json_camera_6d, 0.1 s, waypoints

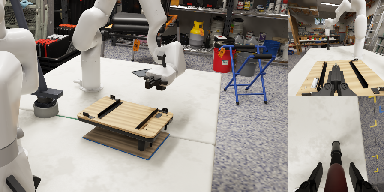R -233 224 504, -5 91 40, -51 32 -80, 62. L 24 -49 1165, -50 32 -80, -86 -24 44, 2. Camera 610, 5 -91 -40
{"right": {"position": [-0.233, 0.224, 0.504], "rotation": [0.857, 0.250, -0.450, -0.512, 0.322, -0.797], "gripper": 0.062}, "left": {"position": [0.024, -0.049, 1.165], "rotation": [0.055, -0.915, -0.399, -0.864, -0.244, 0.441], "gripper": 0.002}}

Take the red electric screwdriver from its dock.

{"right": {"position": [-0.234, 0.224, 0.504], "rotation": [0.857, 0.249, -0.450, -0.512, 0.321, -0.797], "gripper": 0.062}, "left": {"position": [0.025, -0.049, 1.164], "rotation": [0.055, -0.915, -0.399, -0.864, -0.244, 0.441], "gripper": 0.000}}
